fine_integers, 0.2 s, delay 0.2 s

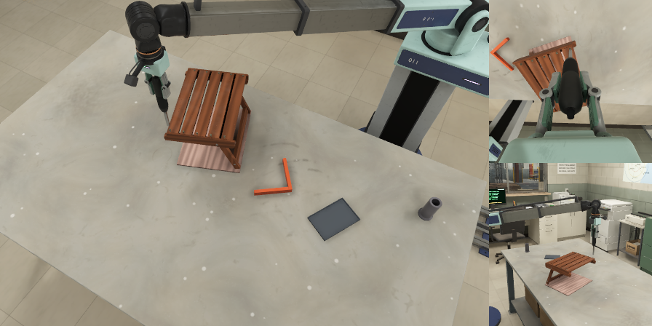R 825 -655 378, 0 0 -100, 12 -99 0, 30. Base. Camera 1379 -60 1177, -48 -27 -83, -50 87 0
82495,-65526,37790,31312,1870,-32,2973,0,0,0

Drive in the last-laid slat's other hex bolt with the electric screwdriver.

82418,-65491,36786,31304,1875,-23,1918,0,-2,-4
